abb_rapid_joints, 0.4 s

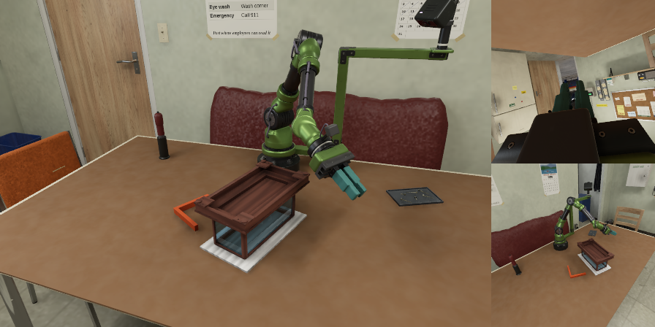R joints -57 25 -39 111 98 45 54, 461 317 204, 51 70 -50, -79 61 4, 12. Camera 1206 332 625, -84 -33 -43, -35 94 -3
MoveAbsJ [-57.4,25.1,-38.9,111.0,98.3,44.8,54.2], vmax, fine, tool0;
g_MoveTo 11.7;

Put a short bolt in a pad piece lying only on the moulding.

MoveAbsJ [-57.6,17.2,-21.6,114.3,117.8,19.4,62.7], vmax, fine, tool0;
